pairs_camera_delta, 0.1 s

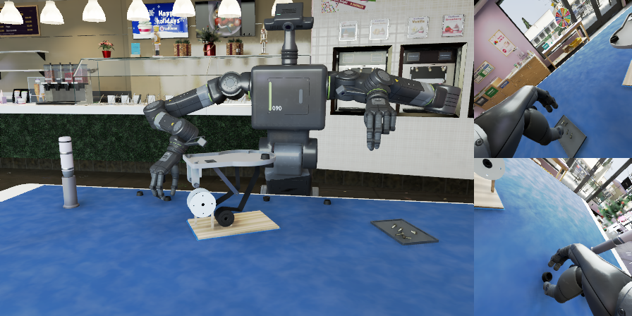R -231 117 1246, 1 98 20, -63 16 -76, 32, tips 15 25 124, 24 72 125, 6 72 125, -10 40 63, -21 39 57. L 368 -37 1023, -6 100 -6, 24 7 97, 36, tips 15 -21 125, 24 -72 126, 6 -72 125, -10 -40 66, -21 -39 60. Base. Camera 381, -1 -98 -20

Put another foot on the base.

R: position x=+0 y=+7 z=+1 rotation rx=+0.0 ry=+0.0 rz=-0.1 grip=+4 thumb thumb_x=+0 thumb_y=-4 thumb_z=+1 index index_x=+0 index_y=+0 index_z=+0 middle middle_x=+0 middle_y=+0 middle_z=+0 ring ring_x=+0 ring_y=+0 ring_z=+2 little little_x=+0 little_y=+0 little_z=+1 | L: position x=+0 y=+0 z=+0 grip=+1 thumb thumb_x=+0 thumb_y=+0 thumb_z=+0 index index_x=+0 index_y=+0 index_z=+0 middle middle_x=+0 middle_y=-1 middle_z=+0 little little_x=+0 little_y=+0 little_z=+0 | base forward=+0 left=+0 turn_left=+0.0
